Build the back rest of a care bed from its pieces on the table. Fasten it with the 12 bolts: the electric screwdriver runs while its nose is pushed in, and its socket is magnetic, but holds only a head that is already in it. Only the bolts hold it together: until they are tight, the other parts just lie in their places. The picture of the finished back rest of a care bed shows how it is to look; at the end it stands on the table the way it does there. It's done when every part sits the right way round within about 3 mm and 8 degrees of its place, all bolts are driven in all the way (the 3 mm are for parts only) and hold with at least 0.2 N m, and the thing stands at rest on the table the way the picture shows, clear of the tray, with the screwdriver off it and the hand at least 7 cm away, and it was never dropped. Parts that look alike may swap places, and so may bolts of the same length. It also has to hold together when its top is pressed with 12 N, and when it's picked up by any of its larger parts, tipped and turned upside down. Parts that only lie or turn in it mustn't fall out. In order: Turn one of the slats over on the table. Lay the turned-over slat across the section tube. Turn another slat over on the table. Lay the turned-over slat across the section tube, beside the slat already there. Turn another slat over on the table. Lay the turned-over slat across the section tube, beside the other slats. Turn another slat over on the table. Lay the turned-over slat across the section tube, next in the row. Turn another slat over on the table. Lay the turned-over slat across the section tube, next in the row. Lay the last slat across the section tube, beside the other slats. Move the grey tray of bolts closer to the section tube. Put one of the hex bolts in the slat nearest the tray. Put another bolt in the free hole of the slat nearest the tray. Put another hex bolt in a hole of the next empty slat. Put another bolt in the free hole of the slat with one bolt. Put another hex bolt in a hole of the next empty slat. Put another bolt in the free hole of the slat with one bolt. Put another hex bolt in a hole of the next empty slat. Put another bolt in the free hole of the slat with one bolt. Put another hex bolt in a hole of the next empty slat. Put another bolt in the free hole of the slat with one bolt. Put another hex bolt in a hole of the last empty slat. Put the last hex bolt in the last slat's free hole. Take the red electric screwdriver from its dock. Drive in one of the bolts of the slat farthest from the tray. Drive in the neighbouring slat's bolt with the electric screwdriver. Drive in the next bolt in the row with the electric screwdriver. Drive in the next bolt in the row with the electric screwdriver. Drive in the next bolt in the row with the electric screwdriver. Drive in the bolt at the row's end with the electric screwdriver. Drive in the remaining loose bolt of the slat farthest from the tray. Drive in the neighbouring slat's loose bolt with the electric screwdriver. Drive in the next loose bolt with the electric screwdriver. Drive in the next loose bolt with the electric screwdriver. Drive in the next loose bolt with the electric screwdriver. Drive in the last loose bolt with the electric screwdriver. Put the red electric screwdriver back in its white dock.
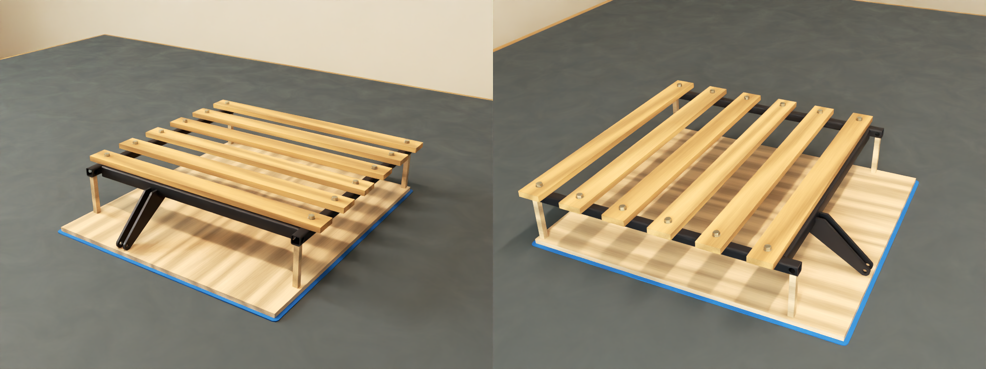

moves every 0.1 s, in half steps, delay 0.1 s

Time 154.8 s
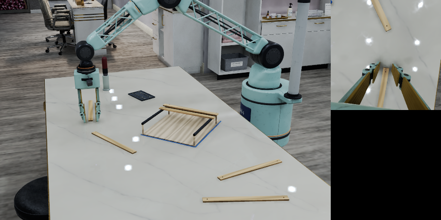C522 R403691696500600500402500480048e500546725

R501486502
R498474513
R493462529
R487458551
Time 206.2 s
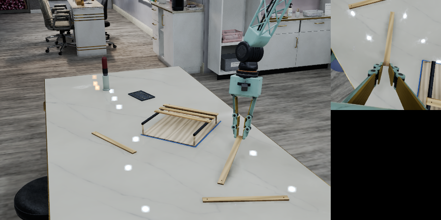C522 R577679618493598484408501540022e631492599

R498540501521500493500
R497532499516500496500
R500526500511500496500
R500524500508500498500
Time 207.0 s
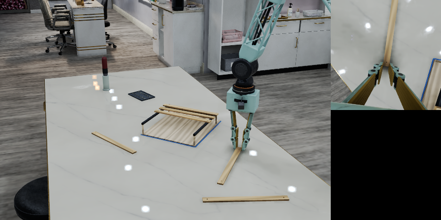C522 R577691618500600499408500540022e618498595

R500500500503500501500
hold
hold
hold
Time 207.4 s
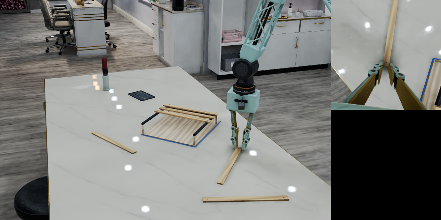C522 R577691618499600500408499540022e618498595

hold
hold
hold
R500500500500500500526
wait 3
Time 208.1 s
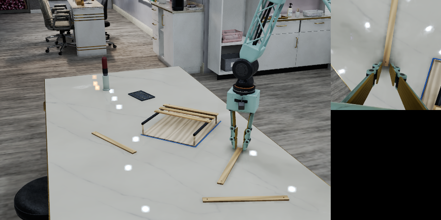C522 R577691618500600500408500540037e618498595

hold
R500496500
R499488498
R495472487
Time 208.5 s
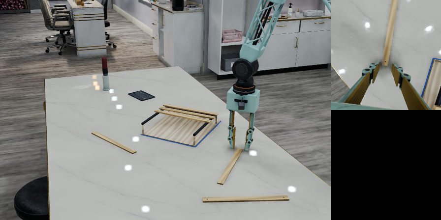C522 R577691618500600500408500540048e619498594

R487460473
R476456452
R465460432
R462468418
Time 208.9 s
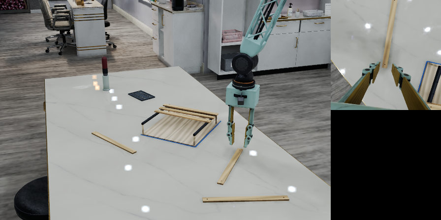C522 R574683612499600501408499540048e623493587

R464478417
R466492421
R468504424
R475512443
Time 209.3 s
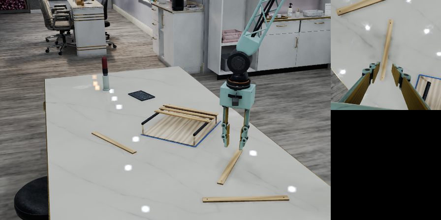C522 R566678594500600502409499540048e621490574

R484514463
R492510481
hold
hold
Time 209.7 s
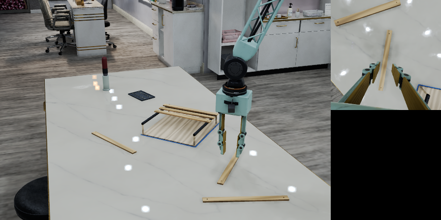C522 R562680585500600501408500540048e617492569

hold
hold
hold
hold
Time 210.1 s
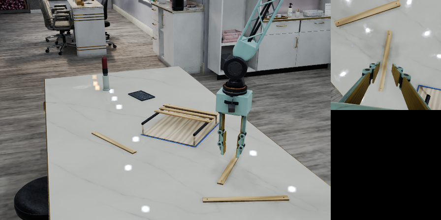C522 R562680585500600500408499540048e617492570

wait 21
R500500500500500500490
R502508499
R501518497
R502530495
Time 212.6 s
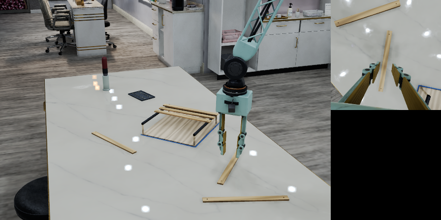C522 R562680585500600500408500540048e617492570

R502540492500502500500
R502540492
R500534496
R501522497
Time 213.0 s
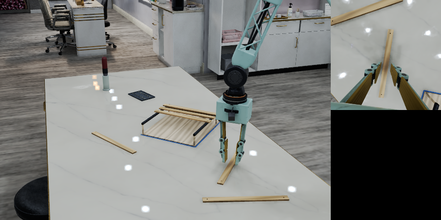C522 R562688583500600500409500541038e611497571

R500510500
R500502500
hold
hold
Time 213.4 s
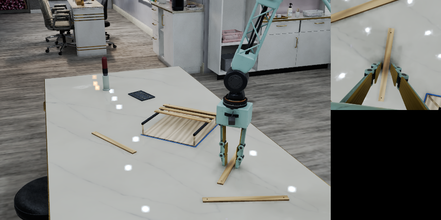C522 R563692583500600500409500541038e608498571

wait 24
R500500500500500500472
hold
hold
hold
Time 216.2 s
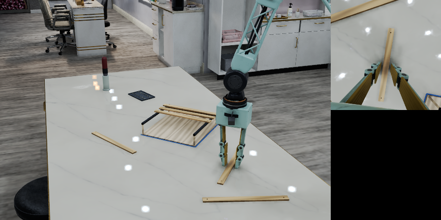C522 R562692583500600500409500541036e608498571

hold
hold
R500498500
R500492500
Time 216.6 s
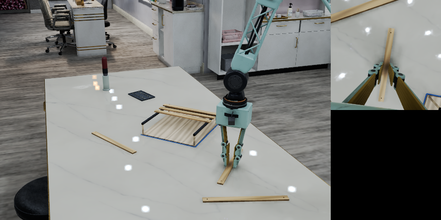C522 R562692583500600500409500541021e608498571

R502480495500498500500
R504460482500492500500
R505446463500486500500
R506438440499478498500
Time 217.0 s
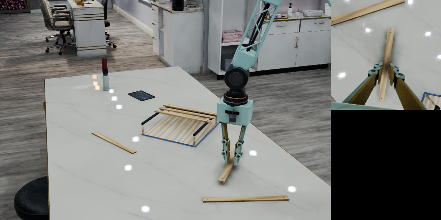C522 R563687581499600500408499539021e612495569

R505440422499472498500
R508448411499470498500
R512460405496470497500
R515464403496472497500
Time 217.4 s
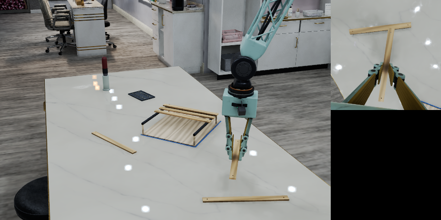C522 R564674565499600502402499520021e623487556

R517466402495472498500
R517470397495470498500
R515476398495470498500
R513478399494470497500
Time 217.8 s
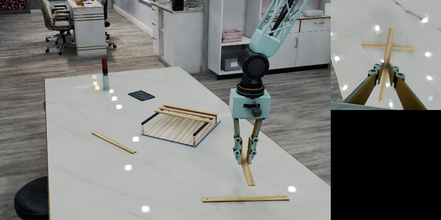C522 R567666544499600502400499498021e632482544

R511480400494470497500
R511486400495470498500
R513492399495470498500
R513496399495470498500
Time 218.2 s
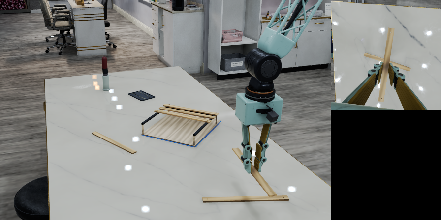C522 R570662522499600502403500475021e637480533

R511504400495472498500
R513518404495472498500
R513528415495476498500
R509528441495482498500
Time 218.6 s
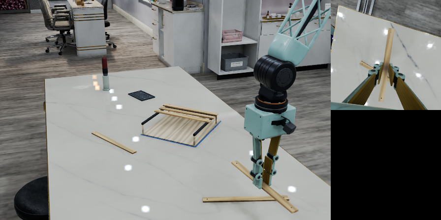C522 R573662500499600502411500454021e637481522

R502518467495488498500
R499510487
hold
hold
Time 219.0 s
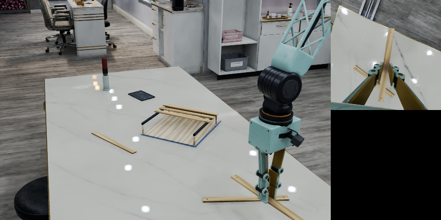C522 R574667491500600501416500446021e634484517

hold
hold
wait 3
B500499500
B500496500
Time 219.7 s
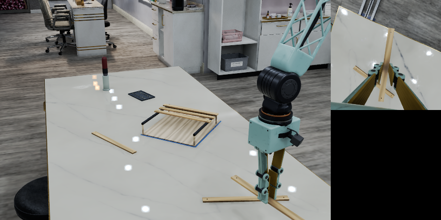C522 R574667491500600500416500446021e634484517

B500491500
B500486500
B500481500
B500476500
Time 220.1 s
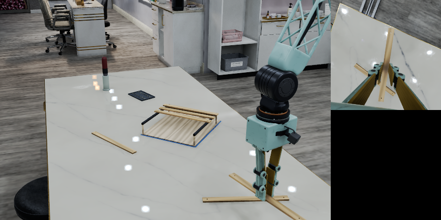C522 R573667495500600500416500446021e633484520

B500472500
B501468500
B501463500
B500459500
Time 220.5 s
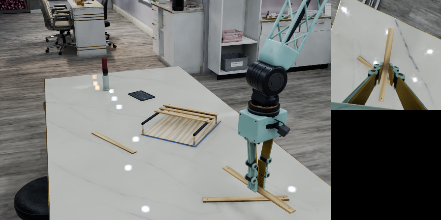C522 R569667508500600500416500446021e629484532

B500456499
B500453499
B500449500
B500445500
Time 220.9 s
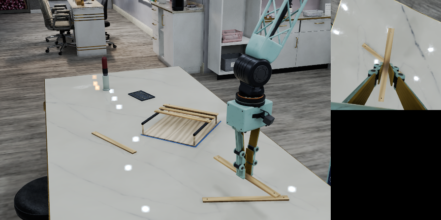C522 R563667527500600500416500446021e624484550

B500442500
B501440500
B501438500
B500436500
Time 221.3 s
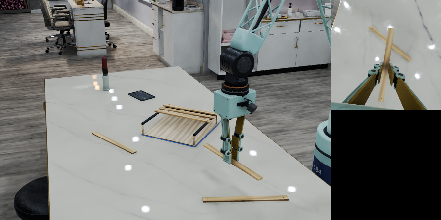C522 R555667552500600500416500446021e616484575

B500434500
B500433499
B501432499
B501431500
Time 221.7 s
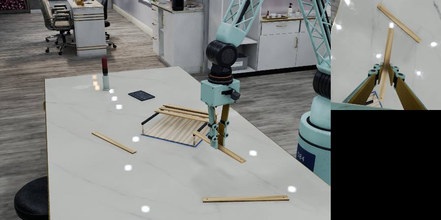C522 R547667581500600500416500446021e608484603

B500430500
B500430500
B501431500
B501432500
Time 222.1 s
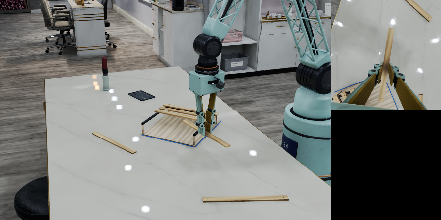C522 R538667610500600500416500446021e599484632

B500432499
B500433500
B501435500
B501438500
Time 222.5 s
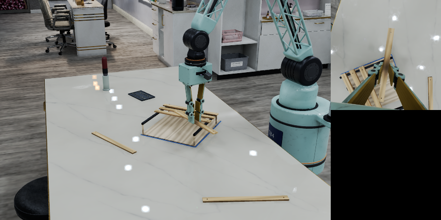C522 R529667639500600500416500446021e590484661

B500440500
B500442500
B501444499
B501447499
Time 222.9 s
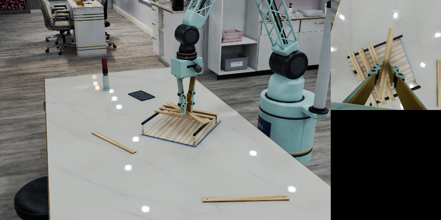C522 R521667664500600500416500446021e582484687

B500451500
B500455500
B500458500
B501462500
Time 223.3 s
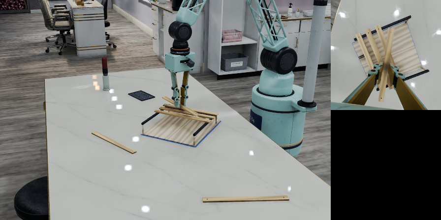C522 R514667685500600500416500447021e575484708

B501466500
B500471500
B500475500
B500480500
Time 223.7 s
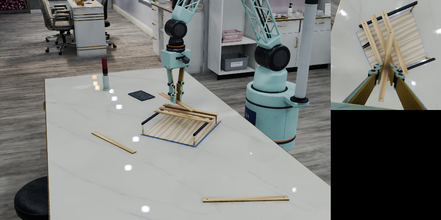C522 R510667698500600500416500446021e571484723

B500484500
B500489500
B500494500
hold
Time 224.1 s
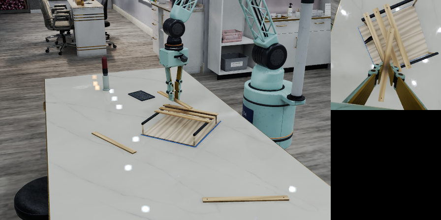C522 R508667705500600500416500446021e569484730

hold
hold
hold
hold
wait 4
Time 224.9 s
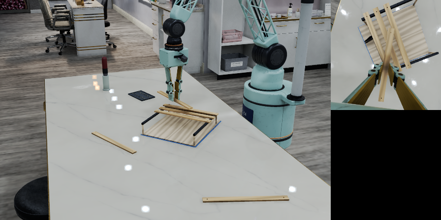C522 R508667705500600500416500446021e569484730

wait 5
R502496495500498500500
R502490483500494500500
R505482463500486500500
R508480436500478500500
R510482415500472500500
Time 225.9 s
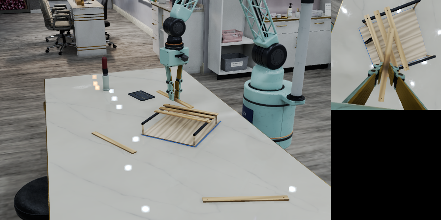C522 R509664701500600500419500442021e571483729

R508492407499468498500
R509506404496468497500
R510520406496468497500
R510530415496470500500
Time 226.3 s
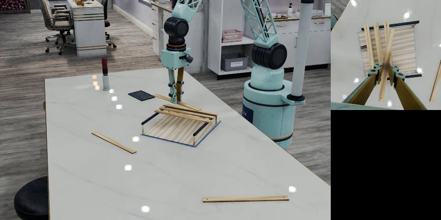C522 R511663681500600502434501425021e572485718

R509536429496474500500
R506534449496480500500
R503530471495486498500
R501520490
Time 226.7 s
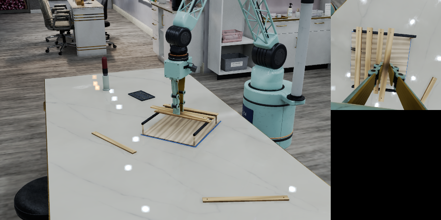C522 R513670665500600502451502413021e569490706

R499508498
R500500500498500501500
hold
hold
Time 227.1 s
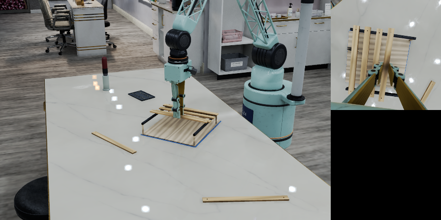C522 R513672663500600500453500412021e567492706

hold
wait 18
R500502500
R497506499
R497510499
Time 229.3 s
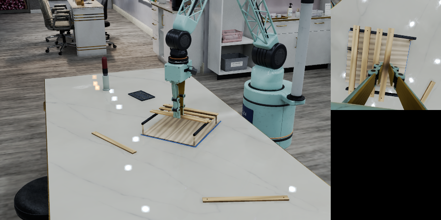C522 R513672663500600500453500412021e567492705

R497512499
R497512499
R499510498
R499506498
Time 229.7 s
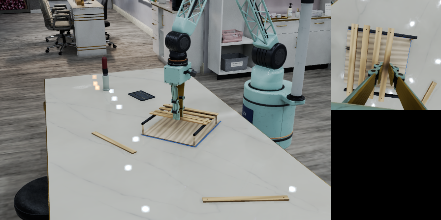C522 R512675663500600500453500412021e565493704

R500504500
hold
R503502501
hold
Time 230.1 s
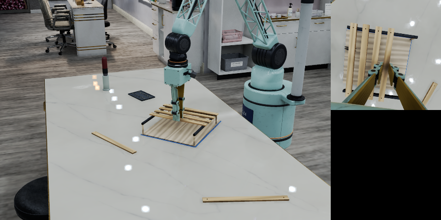C522 R512676663500600500453500412021e565494704

hold
hold
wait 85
R500500500500500500514
R500500500500500500511
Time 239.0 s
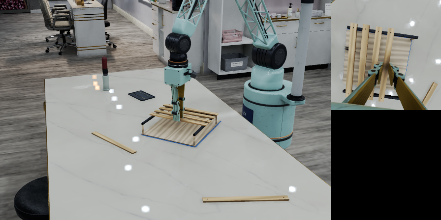C522 R512676663500600500453500412021e565494704

hold
hold
hold
R499494498
R502486495
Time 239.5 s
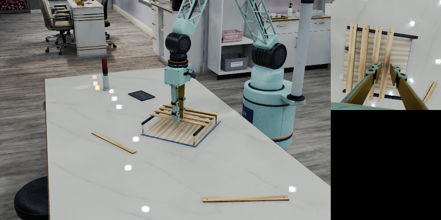C522 R512676663500600500453500412033e565494704

R507472483500498500500
R513462465500496500515
R524458444500494500500
R531464428500492500500
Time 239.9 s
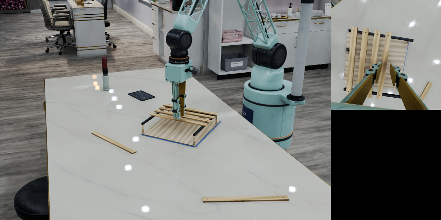C522 R514670659500600500455500411033e569491704

R535476415500490500500
R535484406499490498500
R534490404499490498500
R533492407499490498500
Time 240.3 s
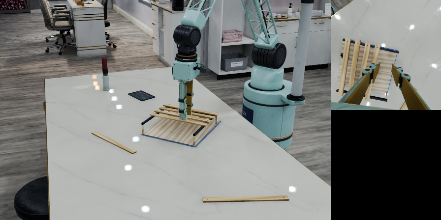C522 R521664641499600501461501408048e576491697

R536496407496490497500
R536498407496490497500
R539500408496490497500
R539500408496490500500
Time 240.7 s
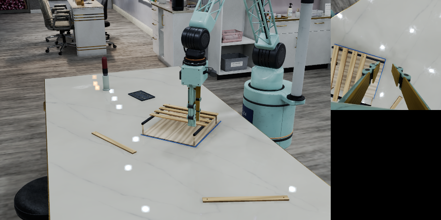C522 R529662620499600502468502405048e580495685

R537500409496490500500
R534500408496490497500
R532502409496490497500
R534504408497490499500
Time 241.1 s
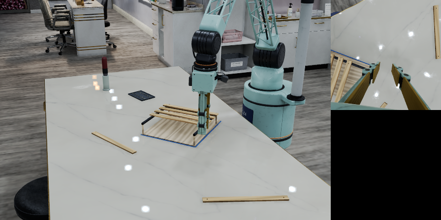C522 R537662600499600502475502403048e584500674

R534504408496490500500
R534508408496492500500
R534512408496492500500
R534520408496490497500
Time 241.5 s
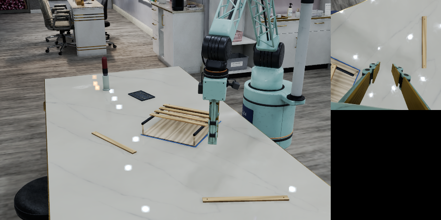C522 R545663579499600502482501402048e588507662

R534520408496490497500
R535518410496490500500
R538518411496490500500
R538520411496490500500
